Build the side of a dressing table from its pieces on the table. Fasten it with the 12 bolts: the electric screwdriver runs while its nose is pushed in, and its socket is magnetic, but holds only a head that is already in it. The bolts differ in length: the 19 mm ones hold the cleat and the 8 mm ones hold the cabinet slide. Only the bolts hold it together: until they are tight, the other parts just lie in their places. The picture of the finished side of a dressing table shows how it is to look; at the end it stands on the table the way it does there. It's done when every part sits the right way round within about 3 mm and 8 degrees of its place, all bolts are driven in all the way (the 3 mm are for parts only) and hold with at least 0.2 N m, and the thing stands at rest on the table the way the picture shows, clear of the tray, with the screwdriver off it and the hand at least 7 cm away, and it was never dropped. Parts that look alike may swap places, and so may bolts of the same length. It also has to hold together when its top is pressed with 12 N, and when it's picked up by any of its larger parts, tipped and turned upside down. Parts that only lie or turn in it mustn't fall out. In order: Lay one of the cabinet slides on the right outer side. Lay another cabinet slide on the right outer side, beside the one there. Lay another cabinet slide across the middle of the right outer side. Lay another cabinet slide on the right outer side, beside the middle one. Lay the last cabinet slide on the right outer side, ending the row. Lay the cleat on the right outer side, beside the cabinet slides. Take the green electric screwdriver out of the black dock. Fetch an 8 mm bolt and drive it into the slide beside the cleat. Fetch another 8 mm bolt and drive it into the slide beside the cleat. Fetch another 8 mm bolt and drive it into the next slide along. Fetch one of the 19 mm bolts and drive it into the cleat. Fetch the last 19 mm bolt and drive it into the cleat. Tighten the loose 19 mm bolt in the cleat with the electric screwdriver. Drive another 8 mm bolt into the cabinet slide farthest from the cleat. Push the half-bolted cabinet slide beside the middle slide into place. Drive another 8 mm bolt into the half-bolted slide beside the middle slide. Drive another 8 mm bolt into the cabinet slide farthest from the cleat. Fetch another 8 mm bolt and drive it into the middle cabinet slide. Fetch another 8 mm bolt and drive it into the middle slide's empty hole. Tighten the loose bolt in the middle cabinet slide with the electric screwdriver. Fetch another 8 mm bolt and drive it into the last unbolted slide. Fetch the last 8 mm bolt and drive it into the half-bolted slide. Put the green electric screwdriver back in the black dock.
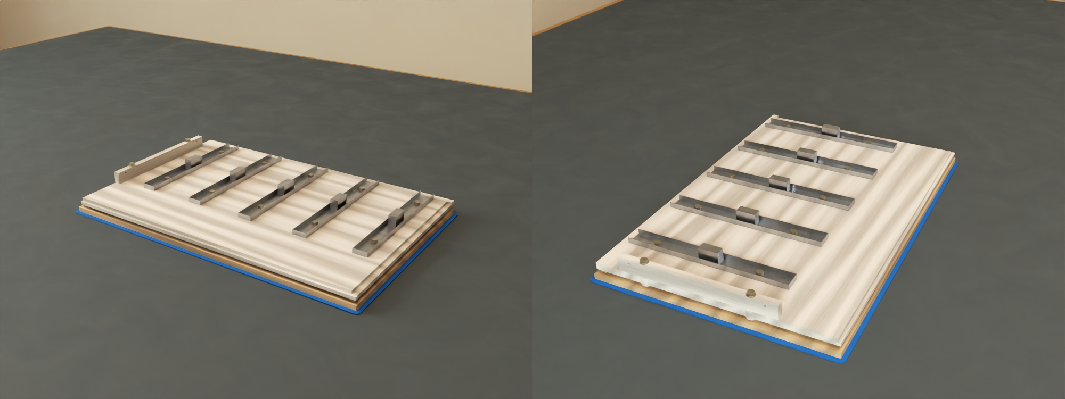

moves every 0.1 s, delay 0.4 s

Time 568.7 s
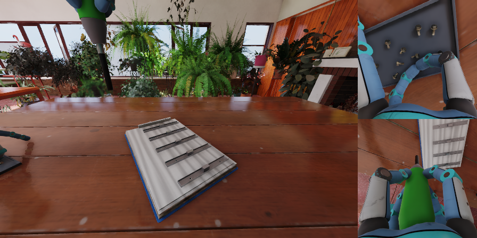C526 R466483304500600501594501465027t500479622i520500622m500520622r479500622e537441312 L373563307500600500400500492000t500506610i593500611m500494610r405500609e381472245 E476525

Ri460506466m502458463r537507471 L500489501m500509494r505500503
Ri460506466m502458463r537507471 L501483504t500494496m500510493r504500503
Ri460506466m502458463r538507471 L501482505t500493495i498500501m500510492r503500502
Ri460506466m502458463r538507471 L500485504i497500502m500511491r504500503
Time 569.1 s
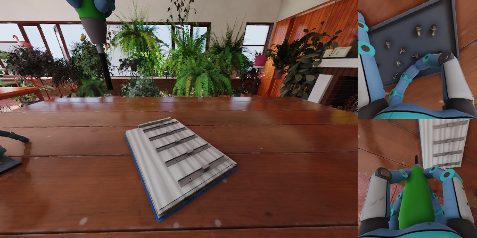C526 R466483304500600501594501465027t500479622i520500622m500520622r479500622e537441312 L373562307500600500400500492000t500506611i589500615m500494611r410500613e381472245 E476525

Ri460506466m502458463r538507471 L500490502t500493494i497500502r505500503
Ri460506466m502458463r537507471 Li496500502r505500503
Ri460506466m502458463r538507471 Lr506500503
Ri460506466m502458463r538507471 Li497500501r505500503
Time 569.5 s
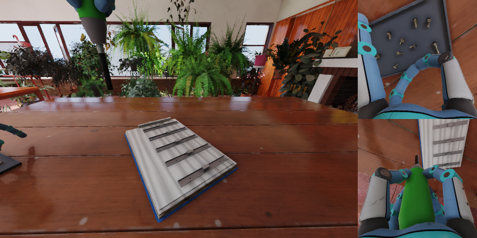C526 R466482304500600501594501465027t500479622i520500622m500520622r479500622e537441312 L373556309500600500400500492000t500505611i586500617m500495611r415500617e382469245 E476525

Ri460506466m502458463r538507471 Li496500502r504500502
Ri460506466m502458463r538507471 Li495500502
Ri460506466m502458463r538507471 Li495500502r502500501
Ri460506466m502458463r538507471
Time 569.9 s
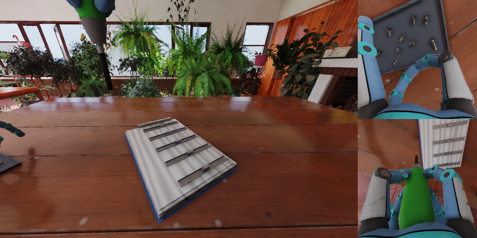C526 R466482304500600501594501465027t500479622i520500622m500520622r479500622e537441312 L373555309500600500400500492000t500505611i581500619m500495611r421500620e382468245 E476525

Ri460506466m502458463r538507471
Ri460506466m502458463r538507471
Ri460506466m502458463r538507471
Ri460506466m502458463r538507471
Ri460506466m502458463r538507471
Ri460506466m502458463r538507471
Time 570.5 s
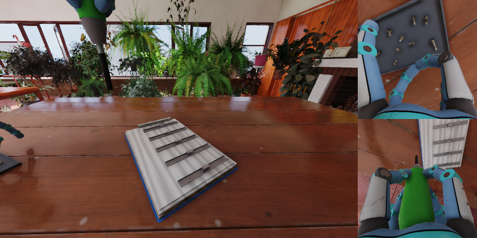C526 R466482304500600501594501465027t500479622i520500622m500520622r479500622e537441312 L373555309500600500400500492000t500505611i576500621m500495611r425500622e382468245 E476525

Ri460506466m502458463r538507471
Ri460506466m502458463r538507471
Ri460506466m502458463r538507471
Ri460506466m502458463r538507471
Ri460506466m502458463r538507471
Ri460506466m502458463r538507471
Ri460506466m502458463r538507471
Ri460506466m502458463r538507471
Ri460506466m502458464r538507471
Ri460506466m502458464r538507471
Ri460506466m502458463r538507471
Ri460506466m502458463r538507471
Ri460506466m502458463r538507471
Ri460506466m502458464r538507471
Ri460506466m502458464r538507471
Ri460506466m502458463r538507471
Ri460506466m502458463r538507471
Ri460506466m502458463r538507471
Ri460506466m502458464r538507471
Ri460506466m502458464r538507471
Ri460506466m502458463r538507471
Ri460506466m502458463r538507471
Ri460506466m502458463r538507471
Ri460506466m502458464r538507471
Ri460506466m502458464r538507471
Ri460506466m502458463r538507471
Ri460506466m502458463r538507471
Ri460506466m502458464r538507471
Ri460506466m502458464r538507471
Ri460506466m502458463r538507471
Ri460506466m502458463r538507471
Ri460506466m502458464r538507471 L500494499
R500496499i460506466m502458464r538507471 L500485499
R500495499500501500500i460506466m502458463r538507471 L502476499501501499500
Ri460506466m502458463r538507471 L507473498502502497500
R501497499i460506466m502458464r538507471 L512475497503505494500
Ri460506466m502458464r538507471 L518481496505510490500
Ri460506466m502458464r538507471 L523488496507514487500
Ri460506466m502458463r538507471 L526492495508515486500
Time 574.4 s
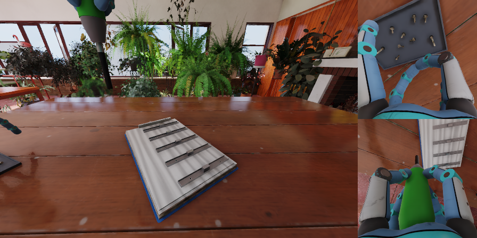C526 R466482304500600501593501464027t500479622i520500622m500520622r479500622e537441312 L373550309500600500400500493000t500505611i575500621m500495611r425500622e381464244 E476525

Ri460506466m502458463r538507471 L527492495510515487500
Ri460506466m502458464r538507471 L528492496511515487500
Ri460506466m502458464r538507471 L528492495512515487500
Ri460506466m502458464r538507471 L528492495512514487500t500494495
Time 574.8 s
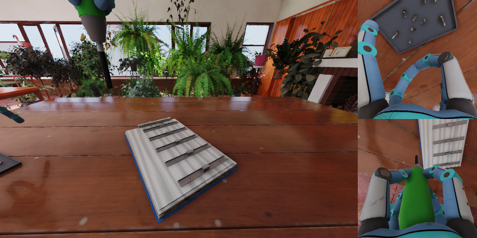C526 R466482304500600501593500464027t500479622i520500622m500520622r479500622e537441312 L381542308515599506401514507000t500505611i575500621m500495611r425500622e377460238 E476525

Ri460506466m502458463r538507471 L527492495513513487500
Ri460506466m502458463r538507471 L527492495514513488500
Ri460506466m502458464r538507471 L528492495515513489500
Ri460506466m502458464r538507471 L528492495515512489500
